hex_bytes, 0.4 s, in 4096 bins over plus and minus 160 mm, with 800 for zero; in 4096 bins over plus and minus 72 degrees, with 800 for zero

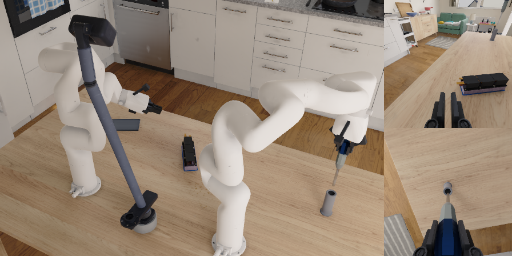R 532 902 1107, 0 100 0, -77 0 64, 29. L -169 1069 1588, 92 38 -4, -4 0 -100, 8. Camera 1240, 0 60 80, 100 0 0

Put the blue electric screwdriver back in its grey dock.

8007E687380B7FB80AFFF801800801800800800E61
